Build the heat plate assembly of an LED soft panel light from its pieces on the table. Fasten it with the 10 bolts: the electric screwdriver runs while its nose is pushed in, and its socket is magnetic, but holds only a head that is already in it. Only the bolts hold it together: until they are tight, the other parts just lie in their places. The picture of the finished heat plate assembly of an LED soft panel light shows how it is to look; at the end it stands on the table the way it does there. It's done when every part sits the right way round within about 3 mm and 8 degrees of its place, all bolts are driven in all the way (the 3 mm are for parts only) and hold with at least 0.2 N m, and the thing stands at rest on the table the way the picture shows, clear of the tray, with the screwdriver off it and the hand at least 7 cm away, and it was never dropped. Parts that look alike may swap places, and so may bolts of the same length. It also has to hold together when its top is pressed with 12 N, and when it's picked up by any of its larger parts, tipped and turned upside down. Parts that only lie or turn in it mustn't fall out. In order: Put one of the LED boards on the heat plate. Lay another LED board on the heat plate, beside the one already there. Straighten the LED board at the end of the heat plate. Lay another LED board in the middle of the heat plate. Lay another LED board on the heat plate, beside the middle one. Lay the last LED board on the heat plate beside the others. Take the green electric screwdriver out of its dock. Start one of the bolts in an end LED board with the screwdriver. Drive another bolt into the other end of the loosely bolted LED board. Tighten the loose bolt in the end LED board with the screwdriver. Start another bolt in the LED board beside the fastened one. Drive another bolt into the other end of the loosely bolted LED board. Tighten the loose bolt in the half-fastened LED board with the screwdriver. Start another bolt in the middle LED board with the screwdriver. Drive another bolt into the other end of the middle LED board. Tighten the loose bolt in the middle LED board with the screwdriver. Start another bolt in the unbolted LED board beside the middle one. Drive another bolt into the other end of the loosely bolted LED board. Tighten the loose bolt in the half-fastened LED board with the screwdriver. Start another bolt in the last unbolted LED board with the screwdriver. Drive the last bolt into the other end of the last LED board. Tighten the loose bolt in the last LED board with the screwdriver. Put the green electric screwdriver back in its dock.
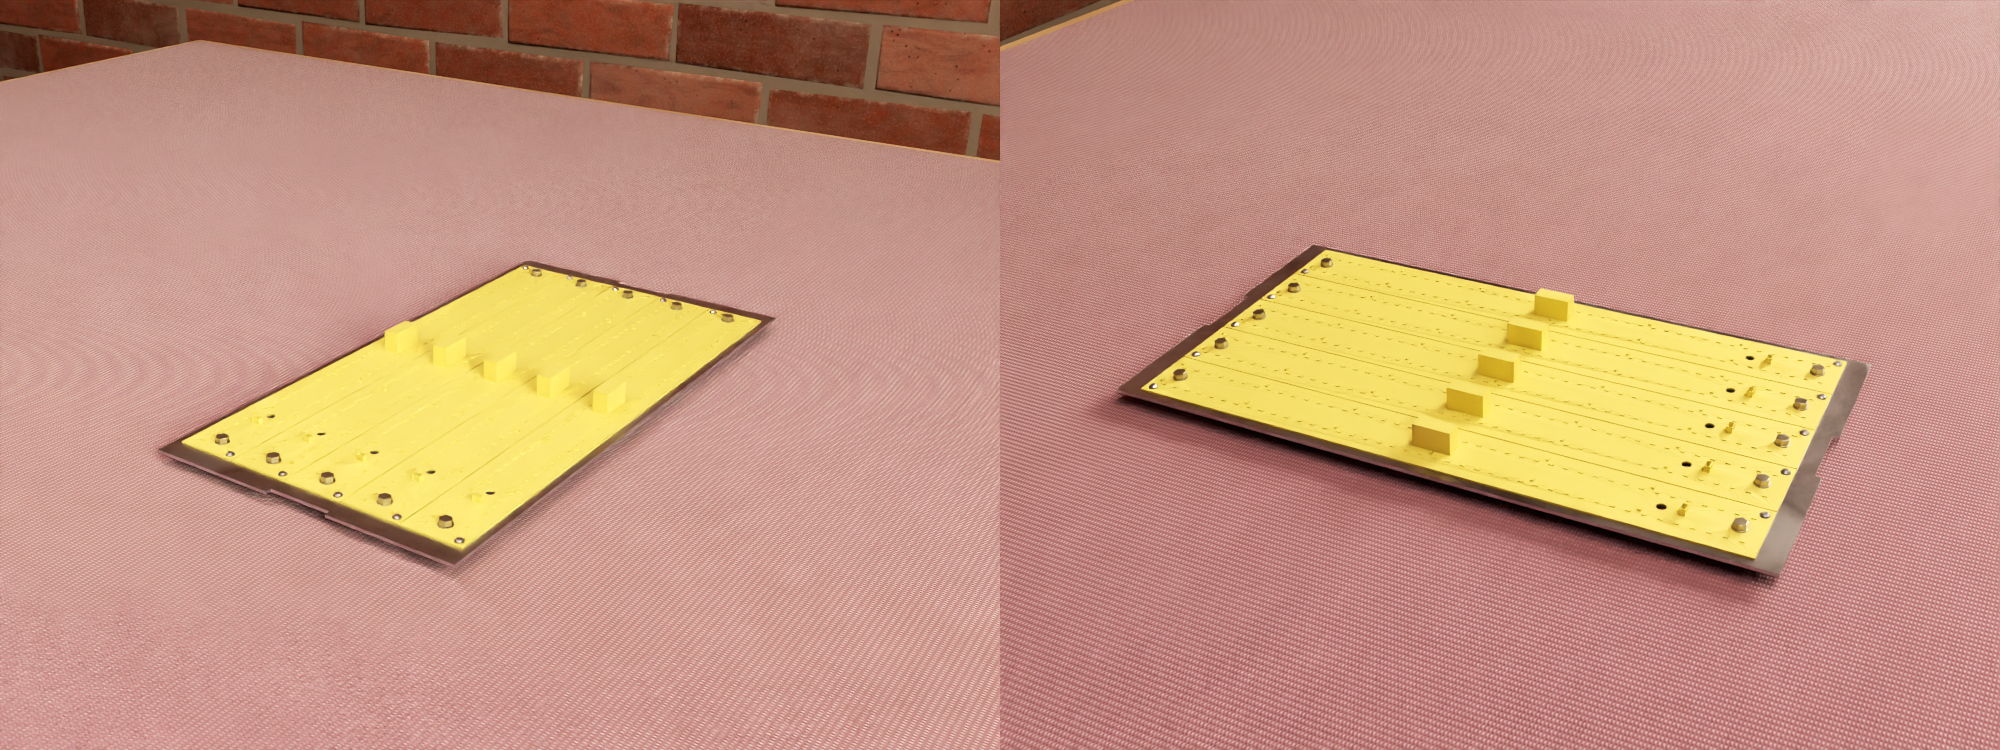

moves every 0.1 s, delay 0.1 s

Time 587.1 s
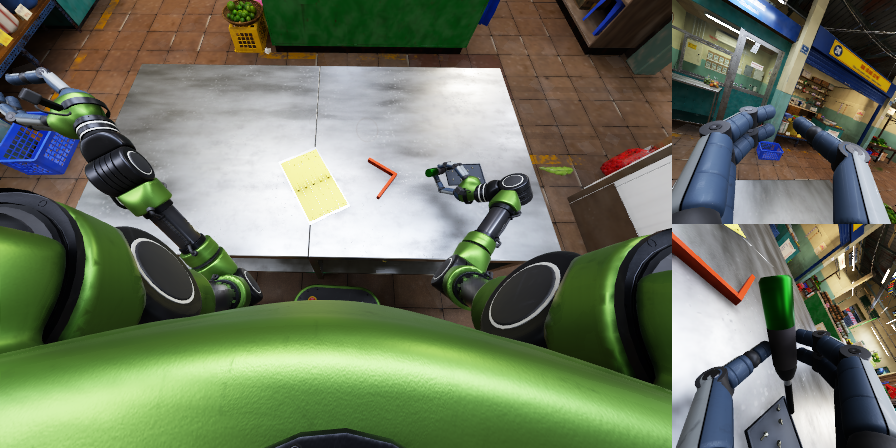C569 R593682367439525575524415548023t500479645i512519646m488519646e576650266 L353580342407478529534472590019t500519645i512482646m488483646e437655259

R503515488503485481500
R504514488502485481500
R505513487502484482500
R506511487502484482500
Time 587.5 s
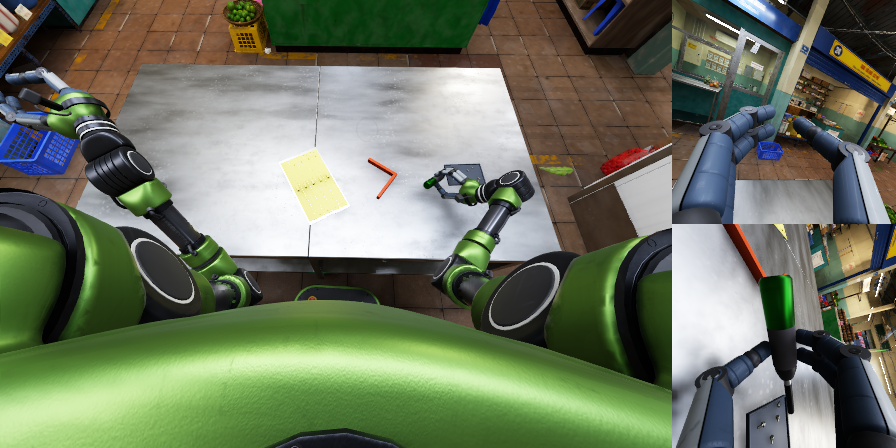C569 R594688362434537565496412547023t500479645i512519646m488519646e576650267 L353580342407478529534472590019t500519645i512482646m488483646e437655259

R508511487501484482500
R510510487500484482500
R511509488500483483500
R512507489500483483500
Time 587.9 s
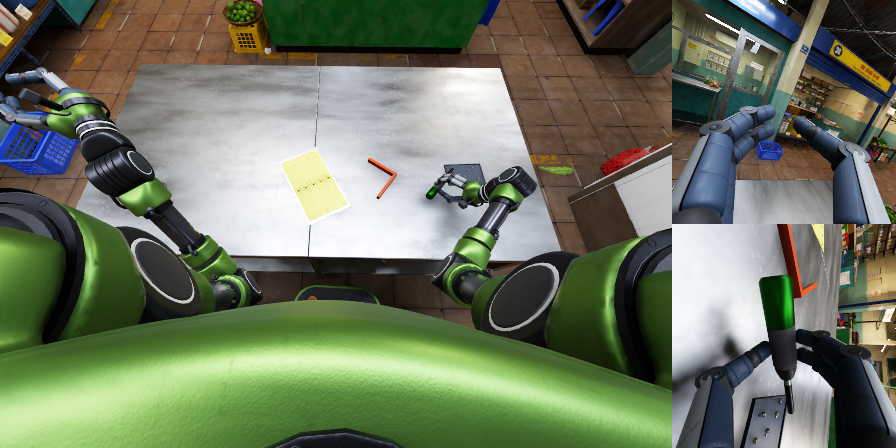C569 R596692358431549554472414543023t500479645i512519646m488519646e576650268 L353580342407478529534472590019t500519645i512482646m488483646e437655259

R513506491499483483500
R515504492499483483500
R516503492498483483500
R516503492497483484500
